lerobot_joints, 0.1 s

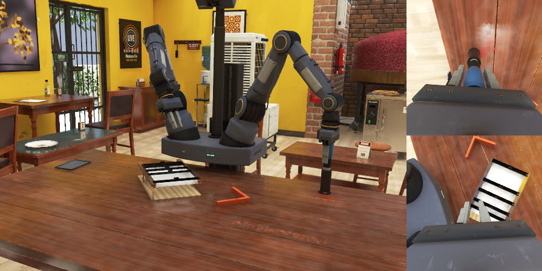R joints -58 3 -34 135 13 32 118, 297 -44 235, 14 48 -87, 96 -27 0, 20. L joints 43 13 -31 106 0 44 -172, 177 567 140, -1 -1 -100, 99 -15 -1, 45. Torso joints 506. Base. Camera 1743 776 535, -88 -42 -20, -44 90 2
{"right_j1.pos": -57.7, "right_j2.pos": 3.2, "right_j3.pos": -34.4, "right_j4.pos": 135.3, "right_j5.pos": 12.6, "right_j6.pos": 31.7, "right_j7.pos": 117.5, "right_grip.pos": 18, "left_j1.pos": 42.7, "left_j2.pos": 12.9, "left_j3.pos": -31.2, "left_j4.pos": 105.9, "left_j5.pos": 0.3, "left_j6.pos": 44.4, "left_j7.pos": -171.6, "left_grip.pos": 41, "t1.pos": 506.1, "forward.pos": 0.0, "left.pos": 0.0, "turn_left.pos": 0.0}

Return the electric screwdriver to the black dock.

{"right_j1.pos": -57.7, "right_j2.pos": 3.2, "right_j3.pos": -34.4, "right_j4.pos": 135.3, "right_j5.pos": 12.6, "right_j6.pos": 31.7, "right_j7.pos": 117.5, "right_grip.pos": 18, "left_j1.pos": 42.8, "left_j2.pos": 12.8, "left_j3.pos": -31.2, "left_j4.pos": 105.9, "left_j5.pos": 0.5, "left_j6.pos": 44.5, "left_j7.pos": -171.7, "left_grip.pos": 53, "t1.pos": 506.1, "forward.pos": 0.0, "left.pos": -0.1, "turn_left.pos": 0.0}
